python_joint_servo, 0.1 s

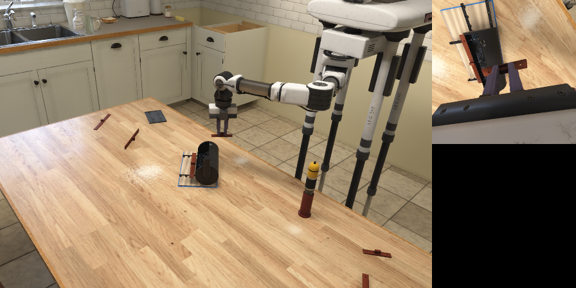R joints -28 95 91 101 85 88 54, 709 -197 184, -1 0 -100, -79 61 1, 17. Torso joints 668. Base. Camera 1633 766 891, -59 -64 -50, -75 66 4
arm.servo_j([-0.487, 1.662, 1.597, 1.768, 1.478, 1.535, 0.951])
arm.gripper.move(0.017)
torso.move(0.668)
base.move(0.000, 0.000, 0.000)

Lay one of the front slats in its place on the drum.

arm.servo_j([-0.364, 1.610, 1.600, 1.720, 1.531, 1.535, 0.909])
arm.gripper.move(0.010)
torso.move(0.678)
